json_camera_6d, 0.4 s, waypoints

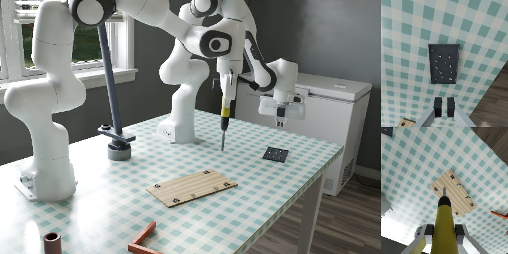R 128 -87 1325, -5 95 32, -1 32 -95, 30. L 400 -15 1660, -5 95 31, 93 15 -32, 8. Camera 635, 5 -95 -31
{"right": {"position": [0.128, -0.087, 1.325], "rotation": [0.999, 0.054, 0.006, -0.011, 0.316, -0.949], "gripper": 0.030}, "left": {"position": [0.400, -0.015, 1.660], "rotation": [0.353, -0.273, 0.895, 0.934, 0.153, -0.322], "gripper": 0.008}}

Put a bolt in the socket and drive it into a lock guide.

{"right": {"position": [0.127, -0.094, 1.338], "rotation": [0.998, 0.059, -0.014, -0.032, 0.316, -0.948], "gripper": 0.000}, "left": {"position": [0.400, -0.015, 1.660], "rotation": [0.353, -0.273, 0.895, 0.934, 0.153, -0.322], "gripper": 0.009}}
